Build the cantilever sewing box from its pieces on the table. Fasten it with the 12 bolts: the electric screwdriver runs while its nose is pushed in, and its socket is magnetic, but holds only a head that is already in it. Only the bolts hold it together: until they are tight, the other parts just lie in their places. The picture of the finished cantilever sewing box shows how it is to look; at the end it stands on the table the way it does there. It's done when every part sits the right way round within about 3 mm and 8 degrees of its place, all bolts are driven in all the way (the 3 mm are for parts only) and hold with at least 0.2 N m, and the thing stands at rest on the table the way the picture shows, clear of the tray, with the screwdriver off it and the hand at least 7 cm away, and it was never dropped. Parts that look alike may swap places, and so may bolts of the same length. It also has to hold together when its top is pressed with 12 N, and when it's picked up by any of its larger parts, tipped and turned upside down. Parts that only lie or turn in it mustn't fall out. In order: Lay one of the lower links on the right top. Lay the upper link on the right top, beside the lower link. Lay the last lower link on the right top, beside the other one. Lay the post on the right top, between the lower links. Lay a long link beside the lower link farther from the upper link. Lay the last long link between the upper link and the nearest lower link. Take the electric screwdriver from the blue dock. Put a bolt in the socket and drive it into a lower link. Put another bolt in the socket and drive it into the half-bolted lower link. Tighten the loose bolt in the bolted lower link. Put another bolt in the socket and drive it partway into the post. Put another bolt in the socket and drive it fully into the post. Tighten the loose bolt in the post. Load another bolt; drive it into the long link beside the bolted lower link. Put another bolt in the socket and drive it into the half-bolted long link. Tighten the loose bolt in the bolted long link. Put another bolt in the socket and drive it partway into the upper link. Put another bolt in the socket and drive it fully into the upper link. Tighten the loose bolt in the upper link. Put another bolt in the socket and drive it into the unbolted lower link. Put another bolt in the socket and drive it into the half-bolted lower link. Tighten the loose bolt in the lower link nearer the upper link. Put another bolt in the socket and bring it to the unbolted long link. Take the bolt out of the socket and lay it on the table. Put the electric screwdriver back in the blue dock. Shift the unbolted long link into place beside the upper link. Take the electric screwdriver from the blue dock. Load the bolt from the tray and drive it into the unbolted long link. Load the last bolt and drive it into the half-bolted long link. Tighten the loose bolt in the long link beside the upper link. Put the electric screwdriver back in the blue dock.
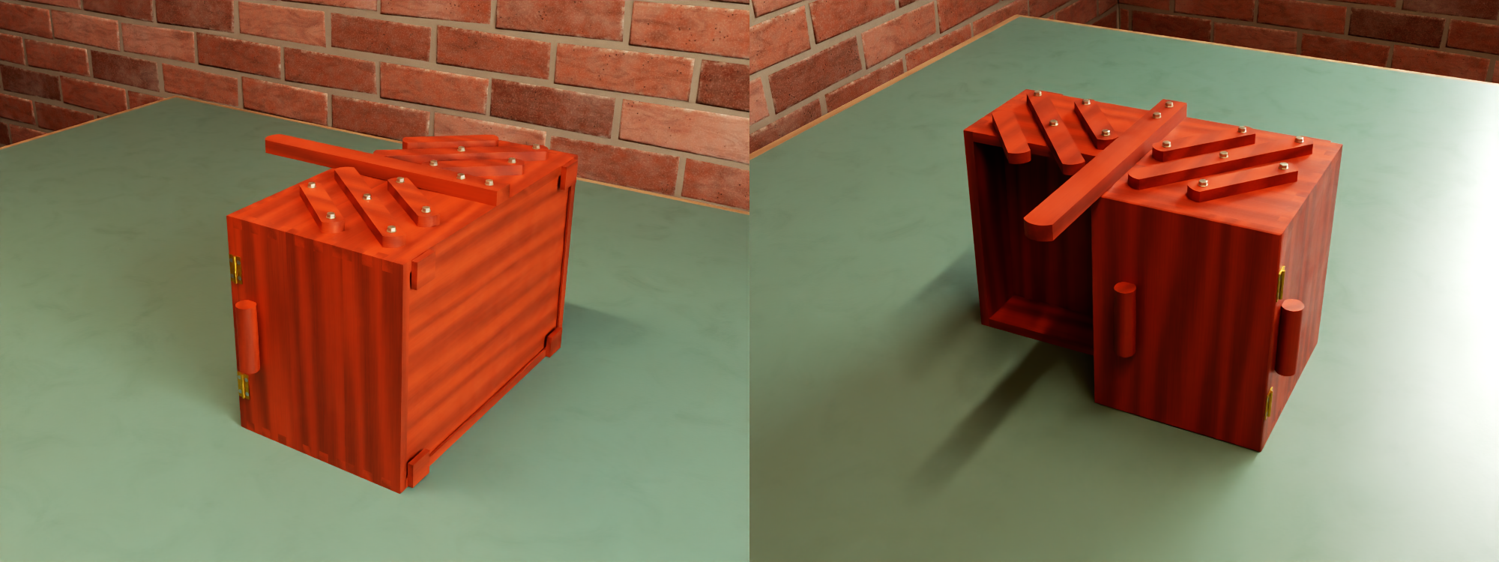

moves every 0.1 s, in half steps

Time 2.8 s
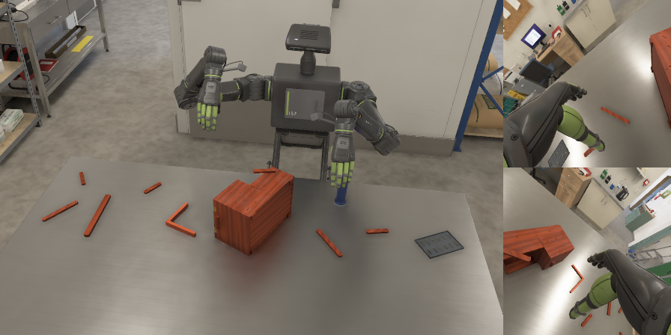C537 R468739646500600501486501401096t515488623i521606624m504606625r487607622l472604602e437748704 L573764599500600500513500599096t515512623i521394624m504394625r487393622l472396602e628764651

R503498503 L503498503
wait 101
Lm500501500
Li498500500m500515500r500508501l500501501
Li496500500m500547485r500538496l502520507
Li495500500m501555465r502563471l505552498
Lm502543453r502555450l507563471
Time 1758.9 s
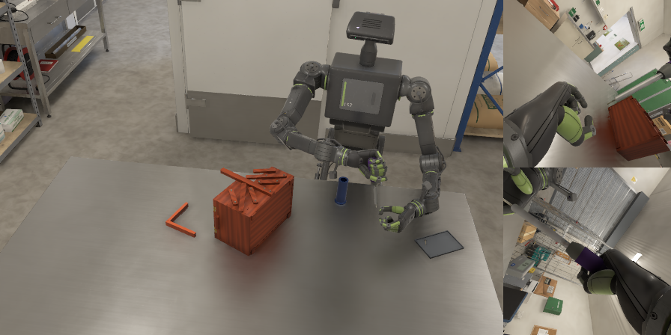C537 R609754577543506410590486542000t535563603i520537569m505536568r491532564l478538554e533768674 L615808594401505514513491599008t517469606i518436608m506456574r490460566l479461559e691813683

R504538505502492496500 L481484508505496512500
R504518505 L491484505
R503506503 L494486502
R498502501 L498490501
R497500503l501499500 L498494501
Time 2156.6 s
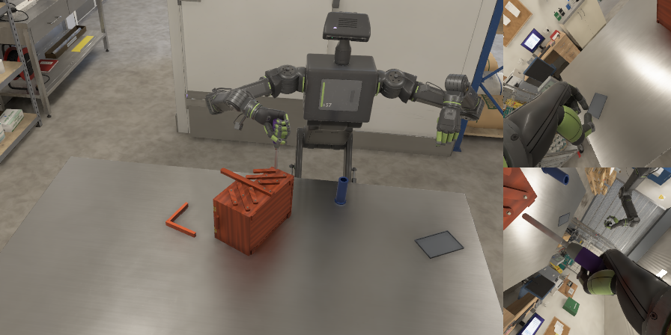C537 R528735604534523409591517538000t535562603i520536571m506535570r491532565l479538555e468751699 L669754632500600500532500595000t518464606i519442608m507456574r490459566l479461560e720753696

hold
Rr499511487
Rm500508488
hold
Rm499508488
hold
Rl501500500
hold
Rl501500501
hold
Rr498511487l500500501
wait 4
Rr499511487l500501500
hold
hold
Rm500509489
Rl501500499
Ri502510485
Rl501499499
hold
hold
hold
Rl501500500
hold
hold
Rm501508488
Rl500501501
Rr500511487
hold
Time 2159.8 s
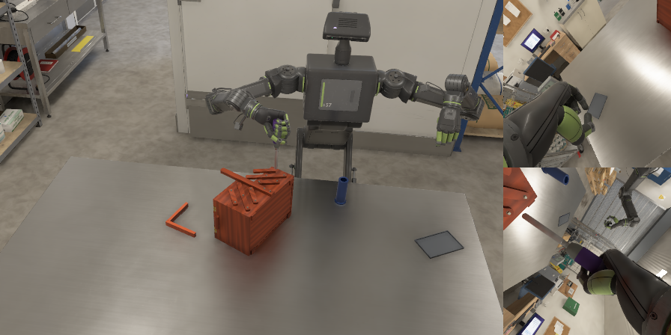C537 R528735604534523409591517538000t535562603i520536571m506535570r491532565l479538555e468751699 L669754632500600500532500595000t518464606i519442608m507456574r490459566l479461560e720753696

hold
Rm500509489l501500500
Rr499511487
hold
Rm499508488
hold
hold
hold
Rr498511487
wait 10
Rr499511488l501499500
Rm500509489
hold
hold
hold
hold
Rr499511487l500501499
hold
hold
hold
hold
Rl501500500
hold
hold
hold
Rm500508488
Rl501500501
Ri501511485
hold
hold
R508492506501498502500
R519488513503494503500
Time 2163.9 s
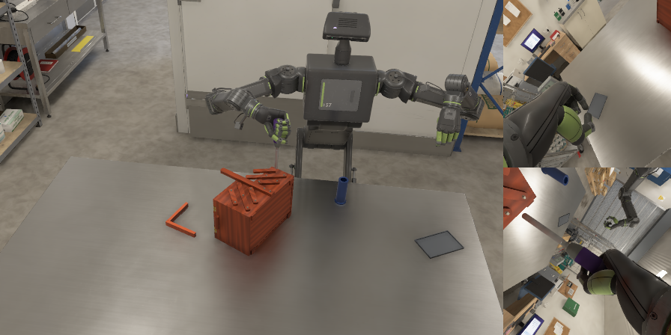C537 R529734605534523409591517538000t535562603i519536571m505535570r491532565l479538555e468751698 L669754632500600500532500595000t518464606i519442608m507456574r490459566l479461560e720753696

R541488521504490502500
R561492530503486500500e507492486
R577494537504482502500r500511486
R585494544504480502500
R589498545504480502500
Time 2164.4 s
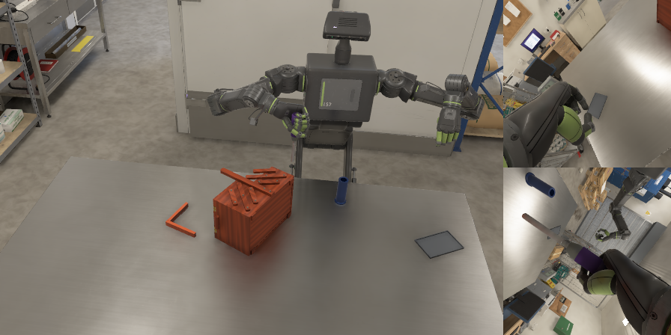C537 R549733614547527416583517552000t535562603i519536571m505535570r491532565l479538555e470750694 L669754632500600500532500595000t518464606i519442608m507456574r490459566l479461560e720753696

R591496544504480502500
R591500544504478502500r499511486 L500498503
R591508544503478500500
R587520542500478500500
R583532541500478500500
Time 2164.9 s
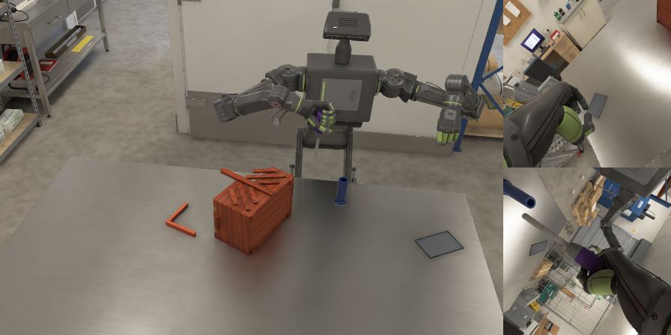C537 R574737625563528427571517568000t535562603i519536571m505535570r491532565l479538555e477751684 L669755632500600500532500595000t518464606i519442608m507456574r490459566l479461560e720753697

R577546540499478498500
R575554537497480497500i502510485 L498498504
R571558535499480498500
R572560537499480498500r498511487
R564560533497482497500 L500496503
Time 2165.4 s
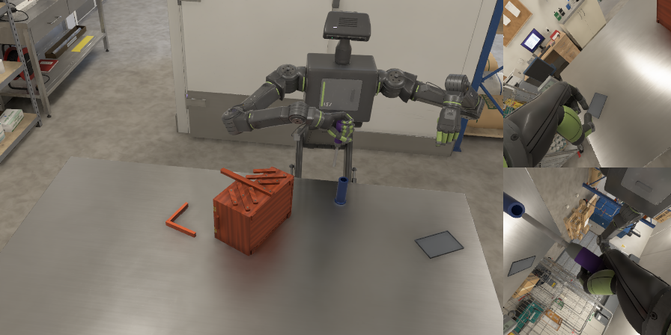C537 R595752635576526440558517580000t535562603i520536571m506535570r491531565l480538555e485760677 L669755632500600500532500595000t518464606i519442608m507456574r490459566l479461560e720752697

R553558529497484497500
R531546519499490498500
R510534510l500500499
R498522504501498502500
R497514503
